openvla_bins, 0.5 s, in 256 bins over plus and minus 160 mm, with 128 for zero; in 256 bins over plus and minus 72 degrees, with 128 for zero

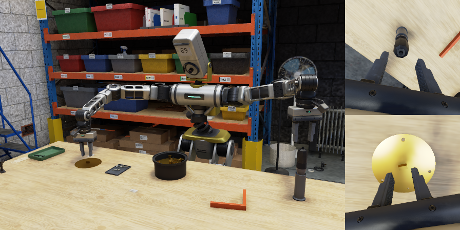R -454 206 1576, 3 97 23, -99 0 14, 32. L 491 87 1119, 3 97 23, -100 5 -8, 50. Base. Camera 602, -3 -97 -23

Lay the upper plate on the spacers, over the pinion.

129 144 132 127 129 129 75 128 128 128 128 128 128 115 128 128 128
